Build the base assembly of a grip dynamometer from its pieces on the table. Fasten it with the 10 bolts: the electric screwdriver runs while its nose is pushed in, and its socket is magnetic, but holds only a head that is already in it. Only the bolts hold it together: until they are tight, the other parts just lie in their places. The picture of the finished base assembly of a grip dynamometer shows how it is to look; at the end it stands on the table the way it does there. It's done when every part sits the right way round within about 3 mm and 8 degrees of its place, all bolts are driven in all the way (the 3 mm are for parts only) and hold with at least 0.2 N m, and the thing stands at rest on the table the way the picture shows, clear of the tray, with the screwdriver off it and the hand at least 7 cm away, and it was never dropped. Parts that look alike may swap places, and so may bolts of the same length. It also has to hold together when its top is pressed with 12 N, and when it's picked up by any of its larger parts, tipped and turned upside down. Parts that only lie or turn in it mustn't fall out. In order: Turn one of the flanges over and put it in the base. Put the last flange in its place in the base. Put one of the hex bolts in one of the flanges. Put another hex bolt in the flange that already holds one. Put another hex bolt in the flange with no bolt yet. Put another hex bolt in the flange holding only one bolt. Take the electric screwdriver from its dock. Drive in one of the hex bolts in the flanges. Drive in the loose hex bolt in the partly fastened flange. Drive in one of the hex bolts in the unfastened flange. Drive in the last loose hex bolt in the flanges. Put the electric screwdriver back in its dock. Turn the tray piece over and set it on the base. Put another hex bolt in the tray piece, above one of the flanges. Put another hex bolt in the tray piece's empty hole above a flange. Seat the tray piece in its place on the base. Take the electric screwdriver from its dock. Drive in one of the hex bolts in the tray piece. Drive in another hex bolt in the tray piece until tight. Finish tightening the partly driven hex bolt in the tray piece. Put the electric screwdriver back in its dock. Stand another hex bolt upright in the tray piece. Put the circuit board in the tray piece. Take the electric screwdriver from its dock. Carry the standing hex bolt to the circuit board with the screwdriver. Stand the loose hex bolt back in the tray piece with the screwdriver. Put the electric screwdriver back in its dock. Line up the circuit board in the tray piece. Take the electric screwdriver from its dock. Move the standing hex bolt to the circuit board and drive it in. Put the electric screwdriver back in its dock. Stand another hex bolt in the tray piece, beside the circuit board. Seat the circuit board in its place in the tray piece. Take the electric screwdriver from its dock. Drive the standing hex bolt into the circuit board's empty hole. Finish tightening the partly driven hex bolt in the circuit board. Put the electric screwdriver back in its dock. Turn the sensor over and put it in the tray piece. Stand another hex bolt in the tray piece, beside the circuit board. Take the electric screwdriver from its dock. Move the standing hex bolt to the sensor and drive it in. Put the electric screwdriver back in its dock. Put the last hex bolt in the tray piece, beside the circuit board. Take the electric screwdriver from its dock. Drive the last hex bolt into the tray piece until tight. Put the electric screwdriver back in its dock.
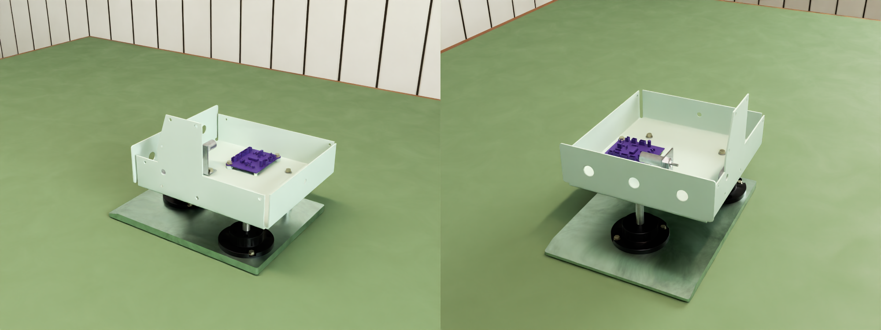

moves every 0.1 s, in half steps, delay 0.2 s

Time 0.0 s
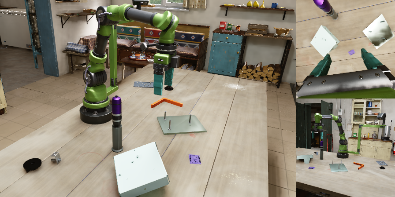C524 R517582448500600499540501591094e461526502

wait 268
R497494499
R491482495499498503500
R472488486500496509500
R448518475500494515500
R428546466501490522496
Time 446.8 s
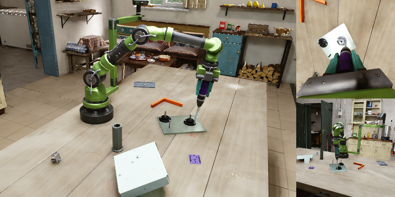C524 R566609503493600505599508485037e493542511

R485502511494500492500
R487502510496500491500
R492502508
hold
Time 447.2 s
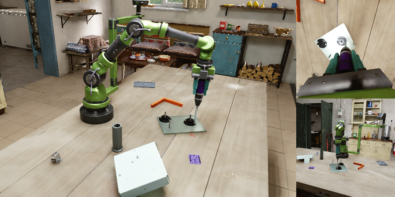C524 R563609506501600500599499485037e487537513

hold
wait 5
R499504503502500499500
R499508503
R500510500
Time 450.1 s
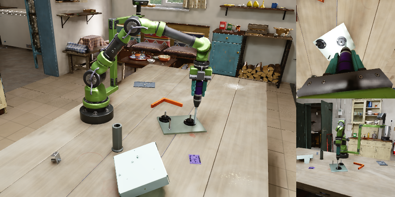C524 R563611506501600499599499485037e487537513

R499508503
R499508503
hold
hold
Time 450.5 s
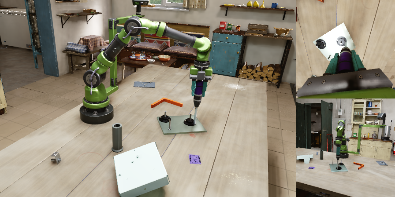C524 R563611506501600498599499485037e487537513

hold
hold
Re506500524
hold
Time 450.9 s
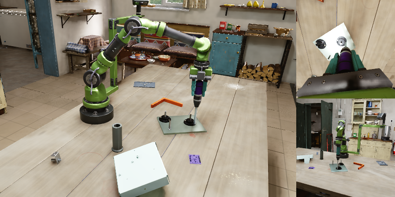C524 R563611506501600498599499485037e487537513

hold
hold
hold
hold
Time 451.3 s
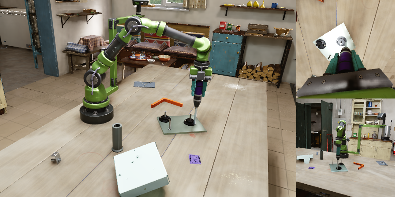C524 R563611506501600498599499485037e487537517

R501508502
hold
R499508503
hold
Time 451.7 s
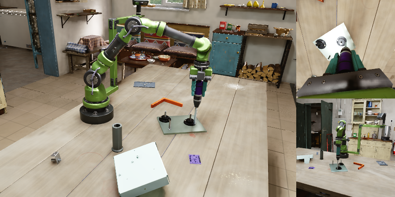C524 R563611506501600498599499486037e487537517

hold
R501508502
hold
hold
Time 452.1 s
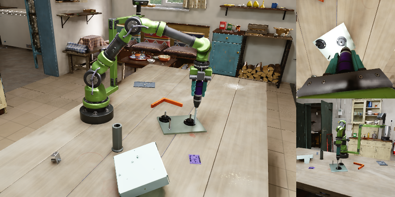C524 R563611506501600498599499485037e487537517

hold
hold
R499510503
hold
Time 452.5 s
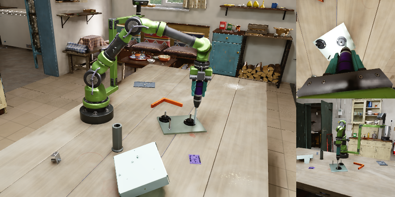C524 R563611506501600498599499485037e487537517

hold
hold
hold
Re503502507
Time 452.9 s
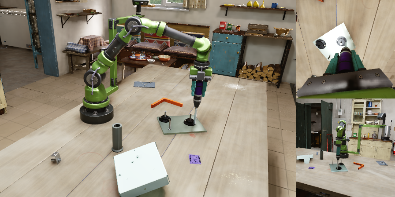C524 R563611506501600498599499485037e487537517

hold
hold
hold
hold
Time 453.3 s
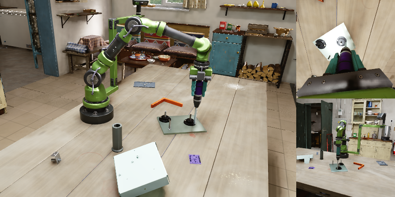C524 R563611506501600498599499485037e487537518

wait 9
R500508500
R500492500
R498472501
R490446502503500501500
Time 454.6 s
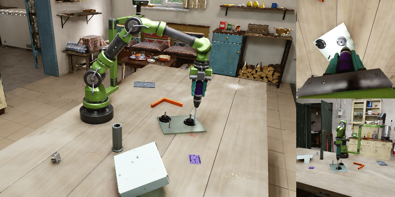C524 R563610506501600499599499485037e487537518

R478418501504500505500
R457414501506500508500
R441424499507500510500
R425464504507500512500
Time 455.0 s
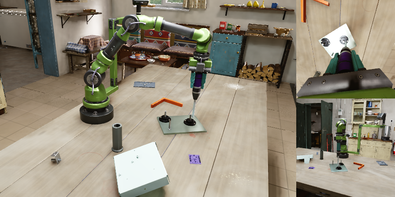C524 R558597506498600501599502486037e483533518

R418514507509500511500
R430550510508500509500
R449562509506500508500
R470556506
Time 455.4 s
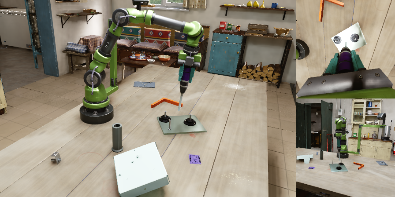C524 R541600508490599508598511486037e473528518

R482542503
R492522501
R498506501501500502500
hold
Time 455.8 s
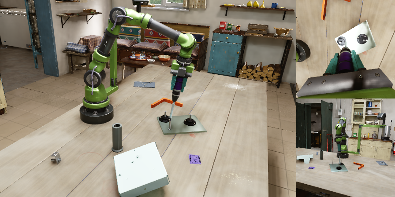C524 R538608509489599508598512486037e472527518

hold
hold
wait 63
R499502498
R501506497
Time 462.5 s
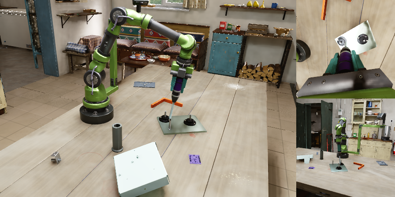C524 R538608509488599509598513486037e472528518

R501506497
R499502498
hold
R498500501
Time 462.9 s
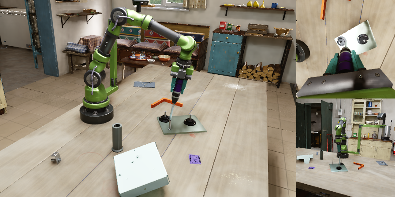C524 R538609508488599509598513486037e473528518

R498500501
R496500502
R496500502
R497498503
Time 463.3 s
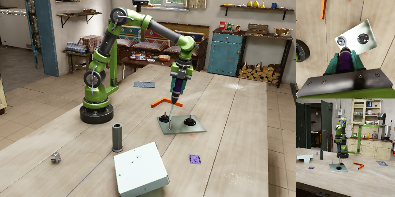C524 R537609509488599509598513486037e472528518

R495498504499500498500
R492498506498500496500
R488498507496500495500
R486498508495500493500
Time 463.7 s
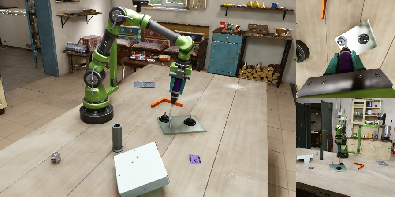C524 R536609509490599507598511486037e470527519

R486498508495502493500
R486500508494502492500
R487500510494500492500
R489502509494498492500
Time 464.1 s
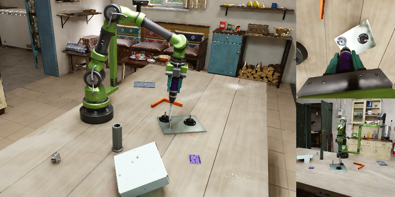C524 R533609511498600502599502485037e464524520

R493502505
R496502502499500498500
hold
hold
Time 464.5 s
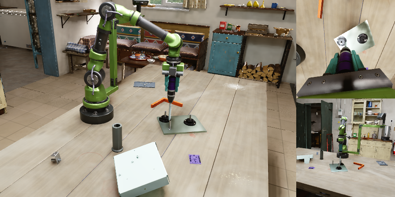C524 R532609512501600500599499486037e460523521

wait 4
R500504500
R500508500
R500510500
R500510500
R500510500
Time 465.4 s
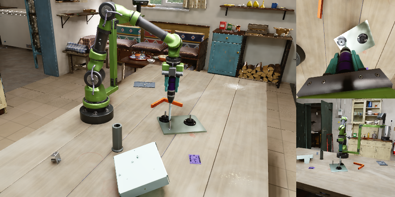C524 R532610512501600500599499485037e460523521

R502510499
hold
hold
R501508502
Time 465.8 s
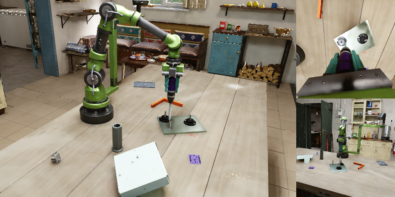C524 R532610512501600500599499485037e461523521

R499508503
hold
R497508503
R496508502
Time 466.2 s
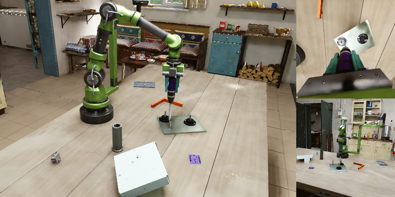C524 R532610512501600499599499485037e460523521

hold
R496508500
R497508497
hold
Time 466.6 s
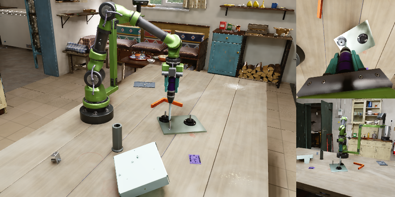C524 R532610512502600499599498485037e460523521

R498508496
R501508497
hold
R502510499
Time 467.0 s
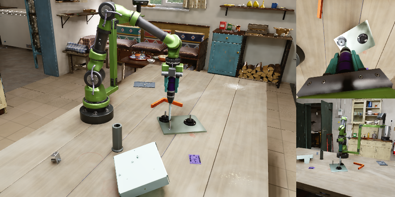C524 R532610512502600500599498485037e460523521

R502508499
R502506504
hold
R499508503
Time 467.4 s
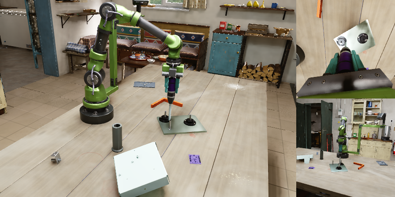C524 R532610512501600499599499485037e461523521

hold
hold
hold
hold
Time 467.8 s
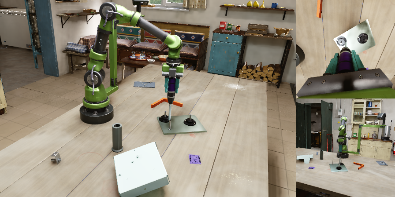C524 R532611512501600499599499485037e460523521

hold
hold
hold
hold
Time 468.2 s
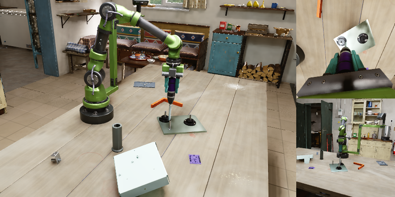C524 R532611512501600499599499485037e460523521

R502506504
hold
R500506504
R498508505
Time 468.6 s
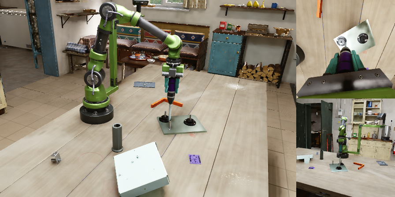C524 R532611512501600499599499485037e461523521

R497508503
R496506502
hold
R497508499
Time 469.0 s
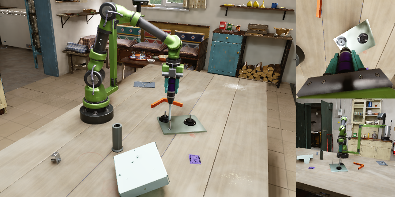C524 R532611512501600498599498485037e460523521

R499508498
R501508497
R502508499
R504508498
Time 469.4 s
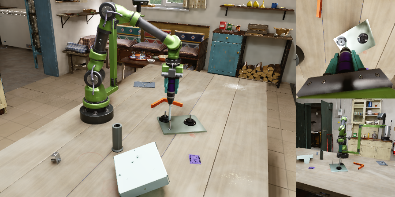C524 R532611512501600499599499486037e460523521

R504506500
R503506503500500500500
R504506505
R502506506
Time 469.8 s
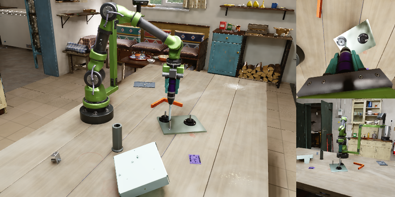C524 R533611512500600499599500485037e462524521

R501506506
R498506505
R497506503
R496506502
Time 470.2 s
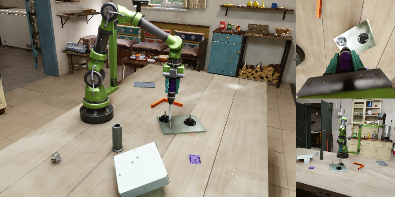C524 R533611512500600498599500485037e461524521

hold
R500506500
hold
hold
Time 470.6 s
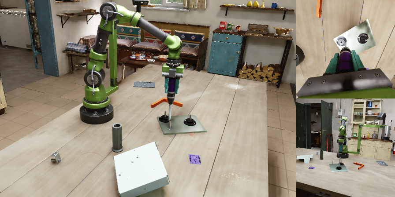C524 R532611512501600499599499486037e461523521

hold
hold
hold
R499508503
hold
R499506503
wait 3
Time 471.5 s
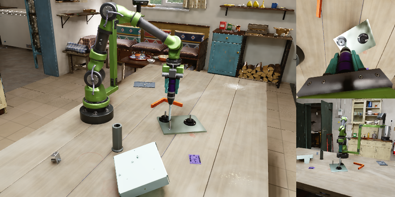C524 R532611512501600499599499485037e461523521

hold
hold
hold
hold
hold
R499508503
hold
hold
hold
R501506502
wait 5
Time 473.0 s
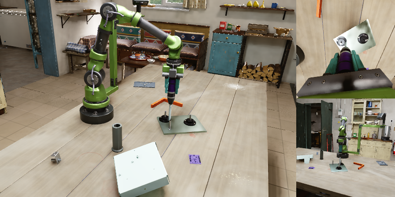C524 R532611512501600499599499485037e461523521

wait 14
R499498503
R500480500
R497456503
R491428508499500498500
R479414518493500494500
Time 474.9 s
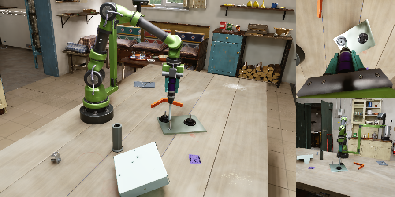C524 R532609512501600499599499485037e459523521

R464416528488500492500
R449446537489500490500
R437496540492500486500
R443538535494500487500
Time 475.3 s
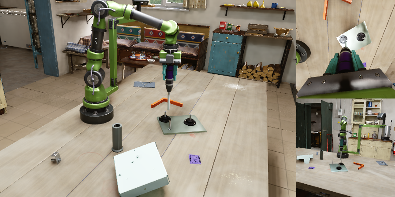C524 R527592517505600494599494486037e445521522

R458562525497500493500
R478564514500500496500
R494548502
R503528497
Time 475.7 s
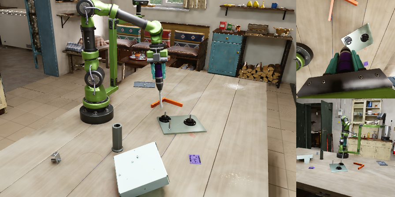C524 R516602523513599490598486486037e435521523

R503512497
hold
hold
hold
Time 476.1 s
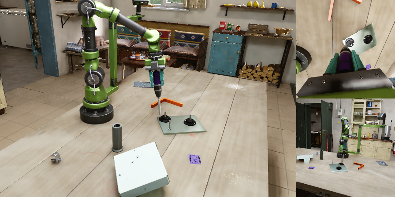C524 R516607523514599491598485486037e437521523

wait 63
R501502497
R501506497499500498500
R499506498
R500504500
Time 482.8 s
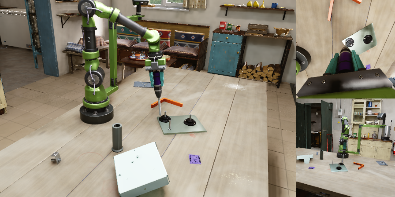C524 R516608522514599491598485486037e437521523

hold
R500500500
R502500499
hold
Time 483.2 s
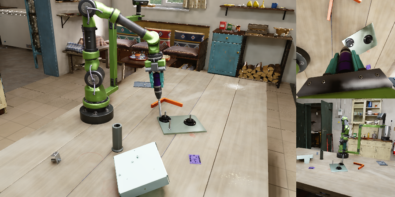C524 R516609522514599491598484486037e437521523

R504498498
hold
R505498496501500502500
R508498492502500504500
